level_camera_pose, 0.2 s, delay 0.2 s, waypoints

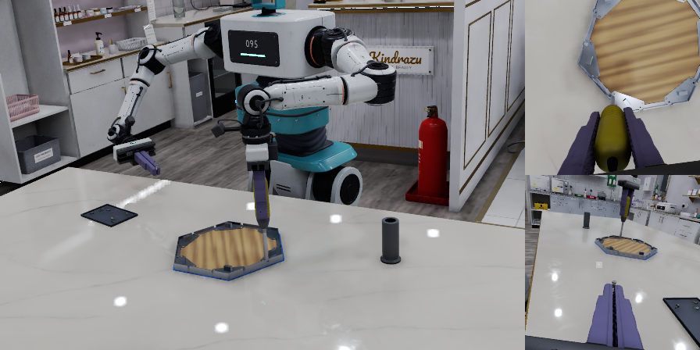R -380 642 1912, 57 24 -79, -81 0 -58, 2. L -42 579 1387, 0 100 0, -1 0 100, 34. Base. Camera 721, -2 34 94, 100 7 0
R405660728557524421419500442002 L489645597500600500499500600034 B500500500

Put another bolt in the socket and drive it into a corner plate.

R405661728557524421419500442000 L489647597500600500501500600024 B499500500
